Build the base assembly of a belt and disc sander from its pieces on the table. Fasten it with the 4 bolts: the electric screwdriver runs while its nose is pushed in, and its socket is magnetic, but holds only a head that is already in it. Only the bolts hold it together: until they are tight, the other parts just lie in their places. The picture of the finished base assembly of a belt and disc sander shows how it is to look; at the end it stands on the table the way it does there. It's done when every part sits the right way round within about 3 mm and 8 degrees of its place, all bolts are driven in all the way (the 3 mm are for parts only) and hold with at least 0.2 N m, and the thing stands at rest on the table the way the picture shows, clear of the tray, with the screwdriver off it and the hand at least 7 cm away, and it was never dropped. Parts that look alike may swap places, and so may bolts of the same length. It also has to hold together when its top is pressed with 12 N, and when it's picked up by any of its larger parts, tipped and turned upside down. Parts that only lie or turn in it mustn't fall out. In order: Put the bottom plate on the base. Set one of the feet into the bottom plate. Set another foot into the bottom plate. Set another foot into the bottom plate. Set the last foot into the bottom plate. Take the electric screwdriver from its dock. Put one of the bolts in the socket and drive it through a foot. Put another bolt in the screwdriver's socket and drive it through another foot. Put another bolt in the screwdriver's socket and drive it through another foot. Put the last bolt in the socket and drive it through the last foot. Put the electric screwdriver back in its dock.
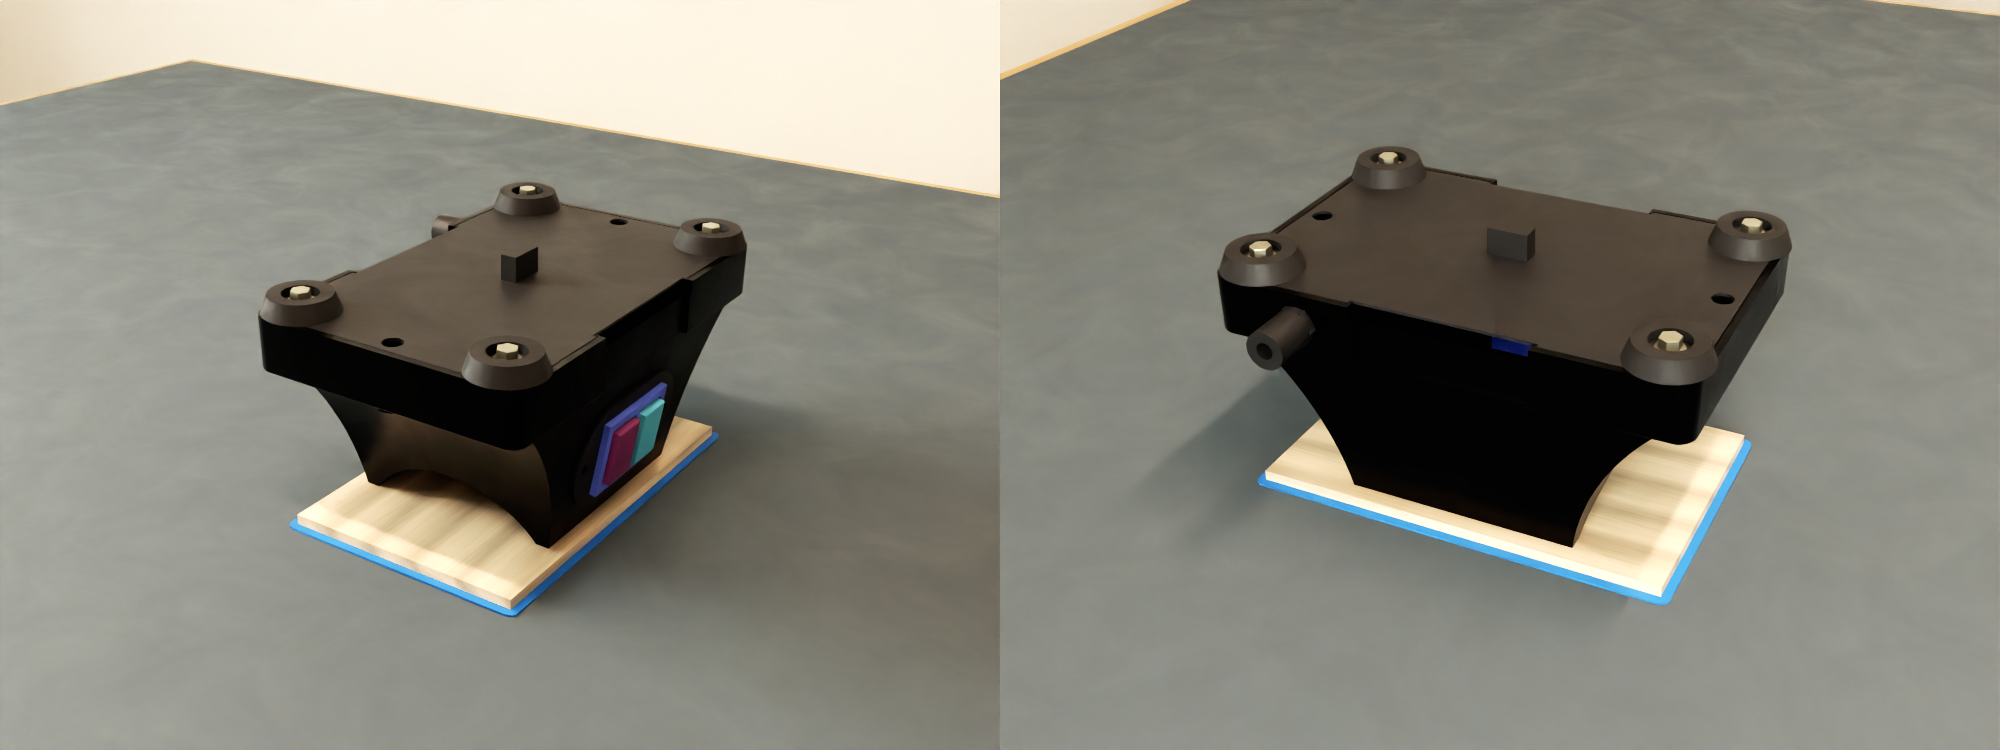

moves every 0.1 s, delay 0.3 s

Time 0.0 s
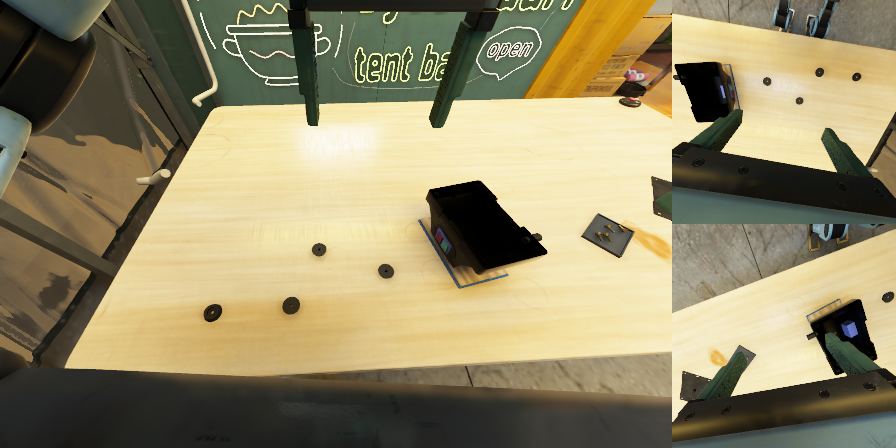C553 R612549292501600500400501503110e638505220 L510529302500600500400500503110e441509294

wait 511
R500498500 L500498500
R500492500e499491498 L500492499
R500484500e498481497 L500484499e500484497
R500477499501500500500e497472497 L500477499501500500500e500476496
R500473499e497467496 L500473499e500472495
R500469500e497463497 L500469499e500468495
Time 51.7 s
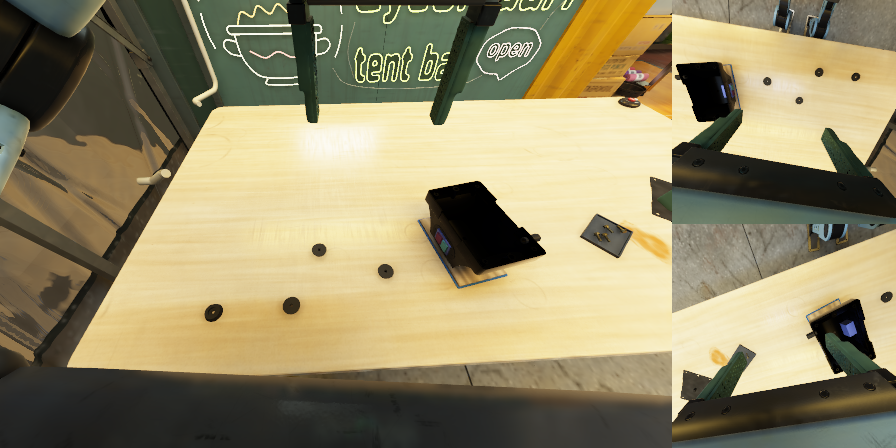C553 R612549293501600500400501503110e638504220 L510528303500600500400501503110e441508294

R500468500e498462498 L500468500e500468495
R500470500e499462498 L500470501e500469496
R500475500e501465499 L500475501e500474497
R500483500e503472501 L500483501e499481499
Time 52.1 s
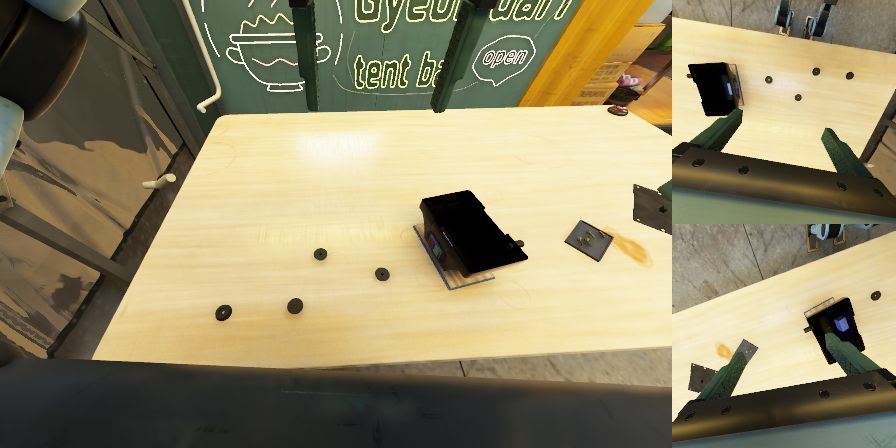C553 R612547295501600501400501503110e636502222 L510526305500600500400500503110e442508294

R500492501e504481502 L500492502
R500499501499500500500 L500500502499500500500e499498502
R500502501
hold
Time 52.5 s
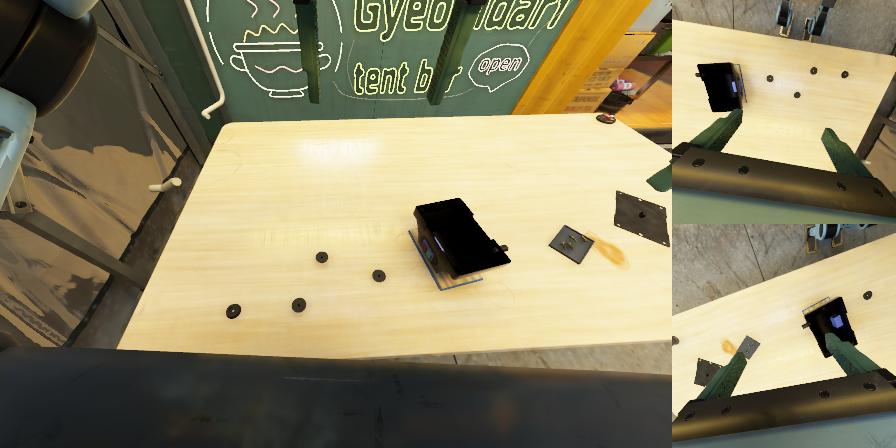C553 R613548299501600501400501503110e634500225 L510527310500600500400500503110e442508296

hold
hold
hold
hold
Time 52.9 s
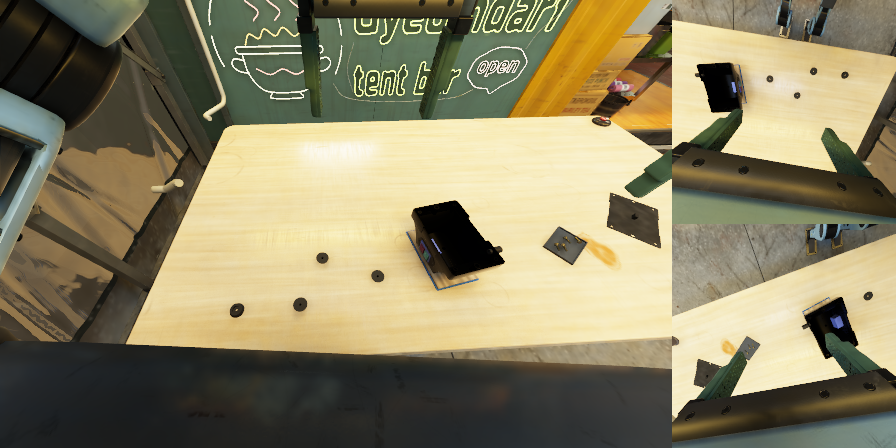C553 R613552301501600500400501503110e635501227 L510531311500600499400500503110e442511298

hold
hold
hold
hold
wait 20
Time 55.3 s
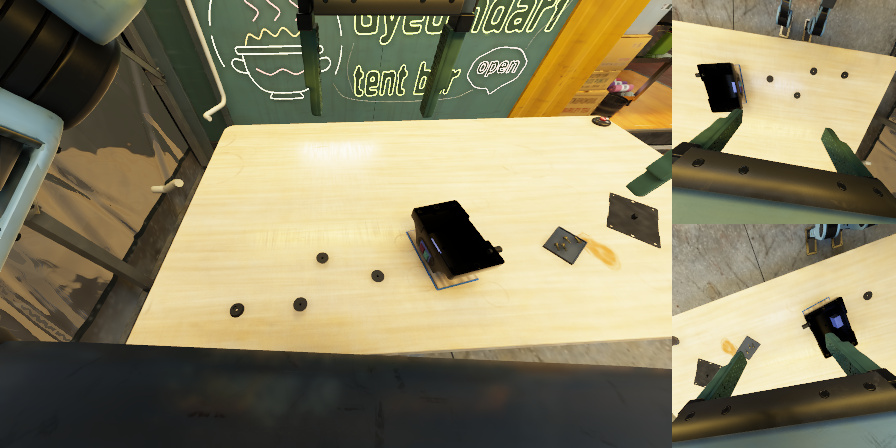C553 R613552301501600500400501503110e635501227 L510531311500600499400500503110e442510298

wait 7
B500498500
B500495500
B501492500
B501490500
B501487500
B501485500
B501482500
